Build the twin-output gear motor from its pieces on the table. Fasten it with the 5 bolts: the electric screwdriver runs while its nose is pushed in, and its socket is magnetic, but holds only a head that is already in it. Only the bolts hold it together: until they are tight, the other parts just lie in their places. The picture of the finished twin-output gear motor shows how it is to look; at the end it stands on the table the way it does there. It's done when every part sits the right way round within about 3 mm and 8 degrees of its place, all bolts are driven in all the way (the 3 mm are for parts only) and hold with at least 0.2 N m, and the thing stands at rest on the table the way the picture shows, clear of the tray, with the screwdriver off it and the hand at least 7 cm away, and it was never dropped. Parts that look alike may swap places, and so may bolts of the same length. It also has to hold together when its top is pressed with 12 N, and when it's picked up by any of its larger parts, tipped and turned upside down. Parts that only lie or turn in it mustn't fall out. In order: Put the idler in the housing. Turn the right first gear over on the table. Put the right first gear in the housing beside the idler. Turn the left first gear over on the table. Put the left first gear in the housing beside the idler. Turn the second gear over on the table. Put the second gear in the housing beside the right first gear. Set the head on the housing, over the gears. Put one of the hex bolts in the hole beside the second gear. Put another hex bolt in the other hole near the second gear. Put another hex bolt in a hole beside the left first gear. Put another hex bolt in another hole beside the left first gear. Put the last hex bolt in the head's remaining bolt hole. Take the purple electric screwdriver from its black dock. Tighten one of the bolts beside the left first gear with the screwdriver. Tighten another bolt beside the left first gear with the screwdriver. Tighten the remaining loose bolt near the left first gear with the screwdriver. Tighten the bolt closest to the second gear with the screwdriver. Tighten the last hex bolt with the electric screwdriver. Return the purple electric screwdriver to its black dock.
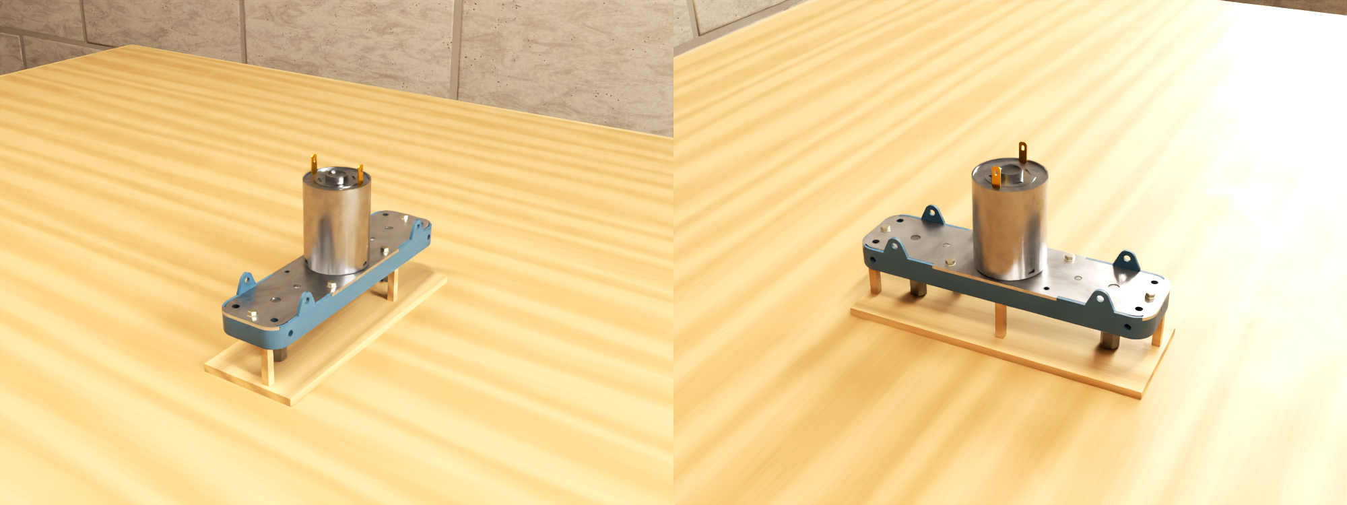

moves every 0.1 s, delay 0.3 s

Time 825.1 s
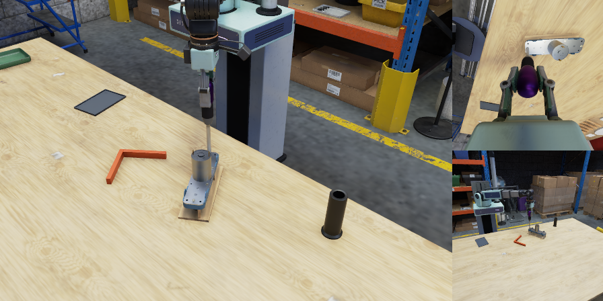C536 R490629488502600499483499402034e489575514

hold
hold
hold
hold
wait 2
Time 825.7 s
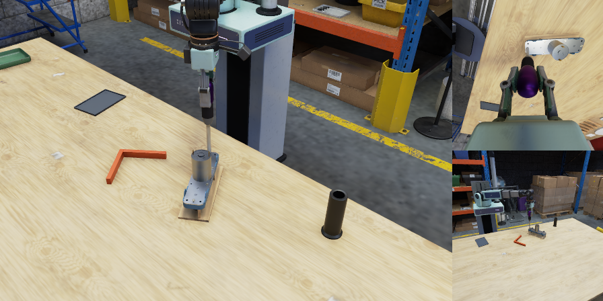C536 R490629488502600499483499402034e489575514

R500503500
R500501500
R500498500
R500495500
R500494500
R500494500
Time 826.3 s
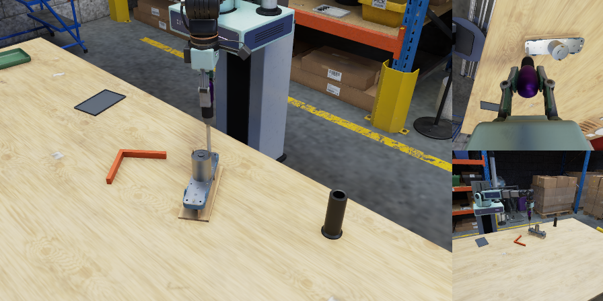C536 R490629488502600499483499402034e489575514

R500493500
hold
hold
hold
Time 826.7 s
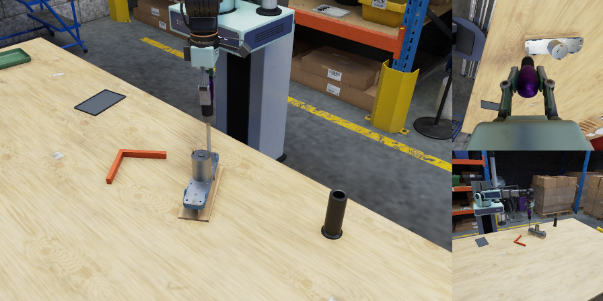C536 R490627488502600499482499402034e489574514

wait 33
R500498500
R500496499
R500495496
R499494489
R499494480
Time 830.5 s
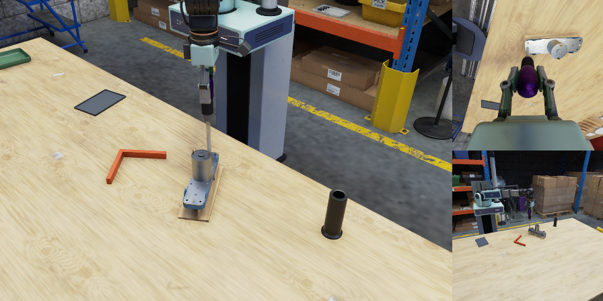C536 R490626488502600499482499402034e489573514

R500496470
R503498465
R508499464
R513499466
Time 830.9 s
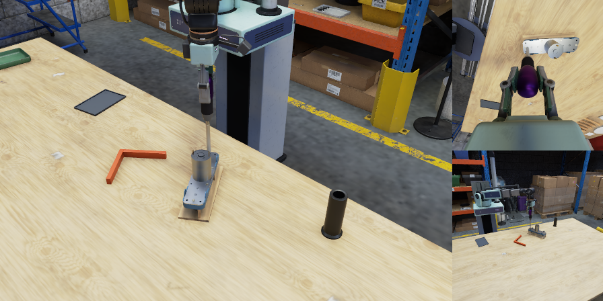C536 R490625485502600499482499402034e489572511

R516499467
R513499466
R505499464
R496499465
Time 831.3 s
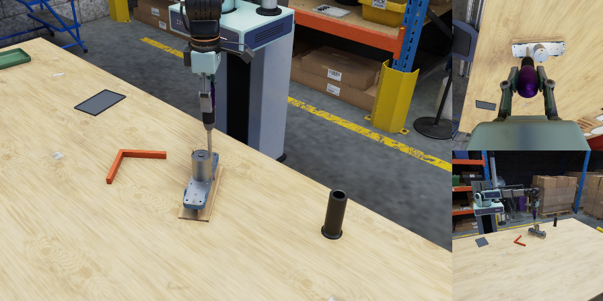C536 R492624473502600499482500402034e490571499

R487500470
R484501478
R486502487
R491503494
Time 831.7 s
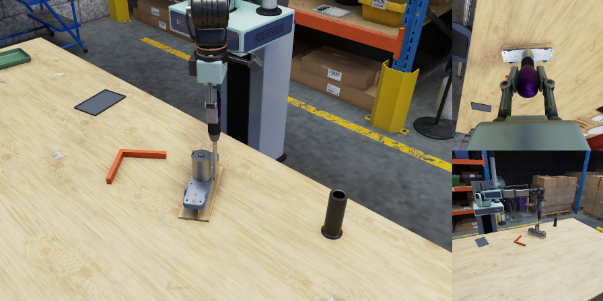C536 R494624460502600499482500402034e492571484

hold
hold
hold
R500499500
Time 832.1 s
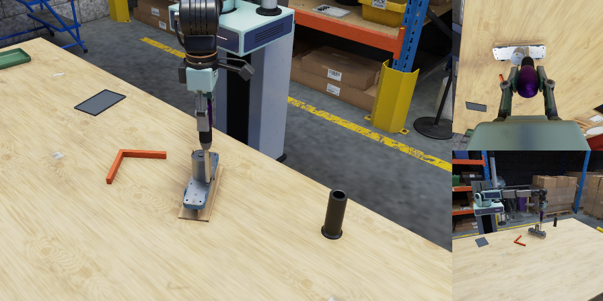C536 R490625456502600499482499402034e488571481

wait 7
R500500500
R500502499501500500500
R501504498502500500500
R501506498
R501506499
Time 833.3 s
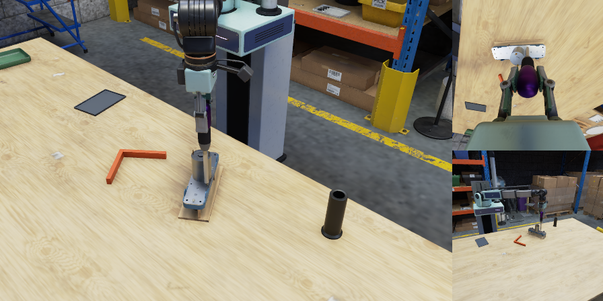C536 R489625455502600499482499402034e488572481

R500507500
R500505500
hold
hold
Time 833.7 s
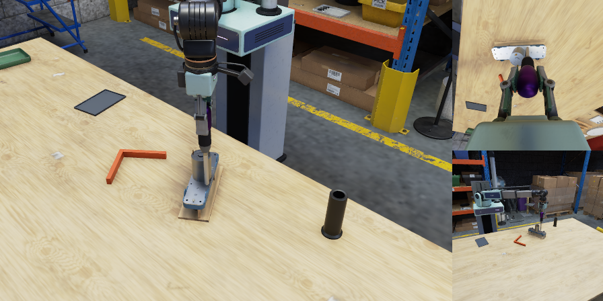C536 R490627455502600501482501402034e488573479

R500504500
hold
R500504500
R500504500
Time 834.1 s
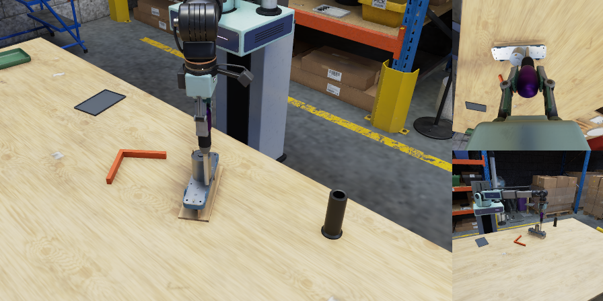C536 R489627455502600501482501402034e488573479

hold
R500504500
hold
R500505500
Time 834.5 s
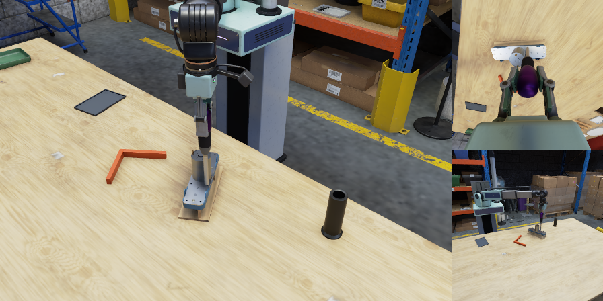C536 R490628455502600501482501402034e488574479

hold
hold
hold
hold
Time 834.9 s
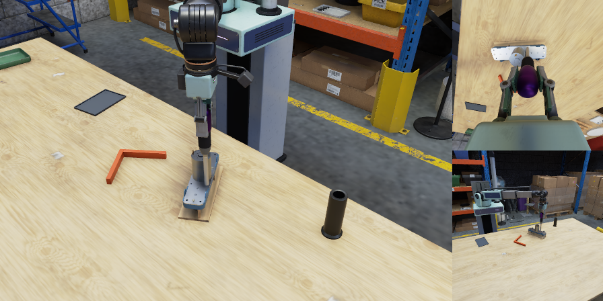C536 R489628455502600501482501402034e488574479

hold
R500504500
R500505500
hold
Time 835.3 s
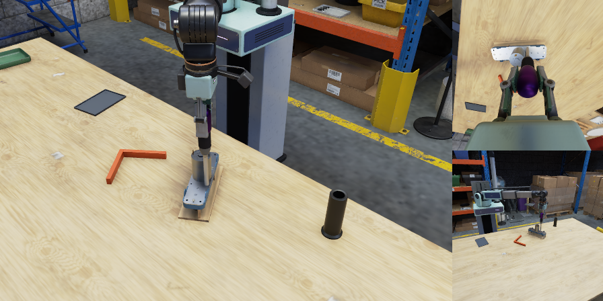C536 R489628455502600501482501402034e488574479

hold
hold
hold
hold
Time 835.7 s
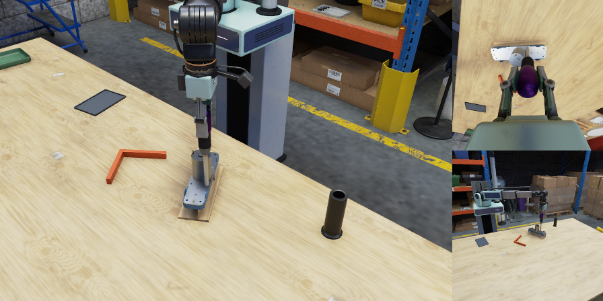C536 R489628455502600501482501402034e488574479

hold
R501505500
hold
hold
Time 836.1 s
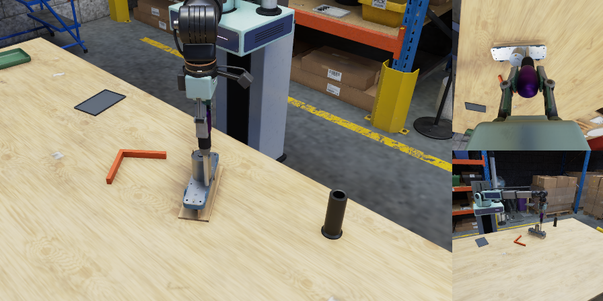C536 R489628455502600501482501402034e488574479

R500504500
hold
R500505500
hold
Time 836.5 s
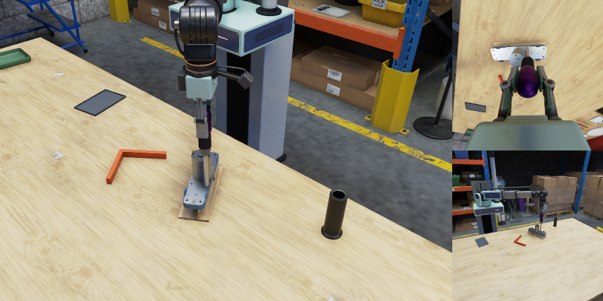C536 R490629455502600501482501402034e488575479

hold
hold
hold
hold
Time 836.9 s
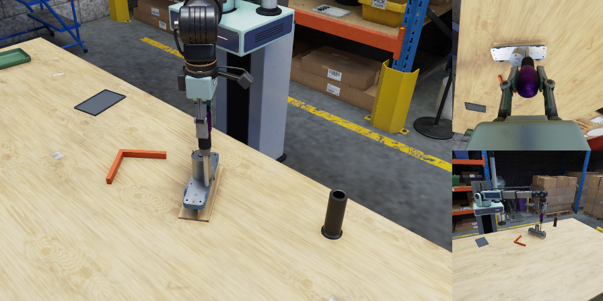C536 R490629455502600501482501402034e488575479

hold
R500505500
hold
hold
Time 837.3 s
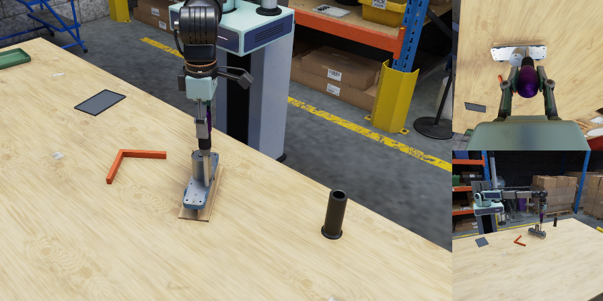C536 R490629455502600501482501402034e488575479

hold
hold
hold
hold
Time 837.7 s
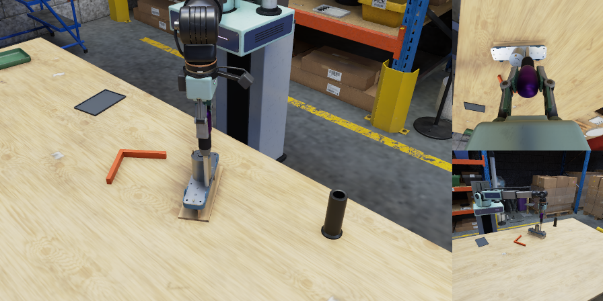C536 R490629455502600500483501401034e488575479

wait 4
R500504500
R500502500
R500499500
R500496500
R500495500
R500494500
R500492500
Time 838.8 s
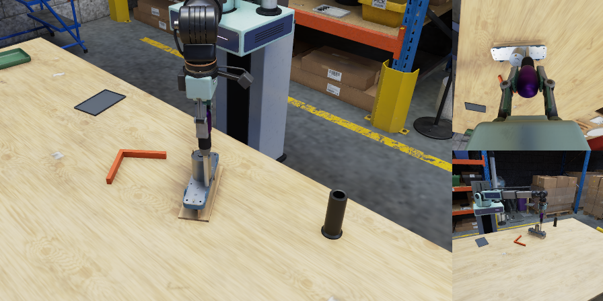C536 R490628455502600501483501402034e488574479

hold
hold
hold
hold
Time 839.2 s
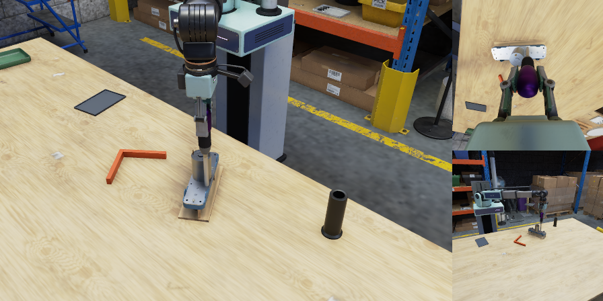C536 R490627455502600501482501402034e488573479

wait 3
R500497500
R499495499
R497494494499500500500
R493494488
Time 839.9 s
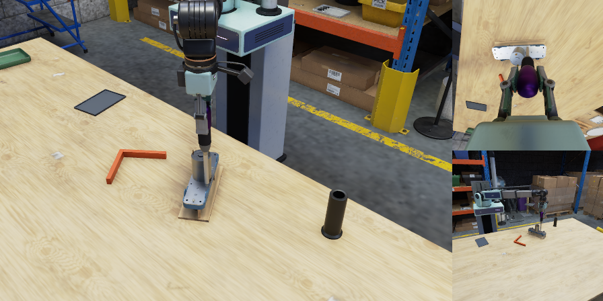C536 R490626455502600501482501402034e488572479

R489496479499500500500
R486498473499500500500
R485500471
R487501474
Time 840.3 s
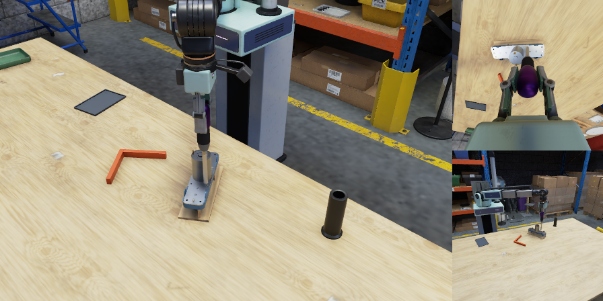C536 R489625453502600500483500402034e487571478

R491502481
R494502489
hold
R499500499
